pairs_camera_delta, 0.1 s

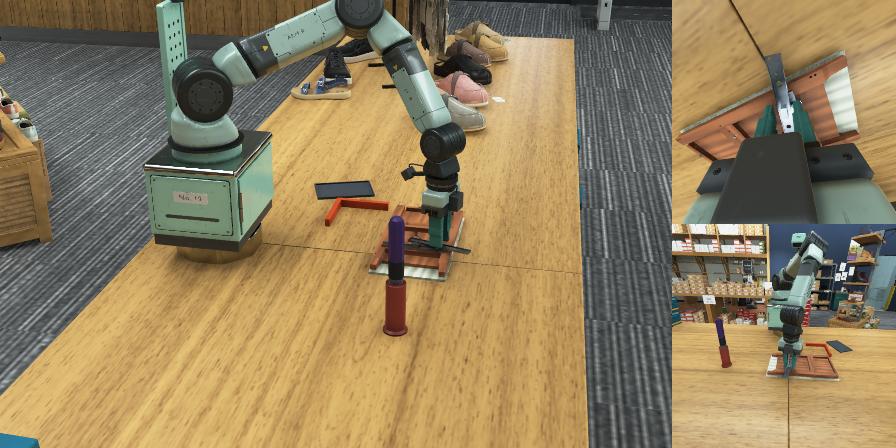R 227 31 1923, 2 90 43, -51 37 -78, 26. Camera 901, -1 -90 -43

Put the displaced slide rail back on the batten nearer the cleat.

position x=+0 y=+0 z=+0 rotation rx=-0.1 ry=-0.1 rz=+0.0 grip=-26
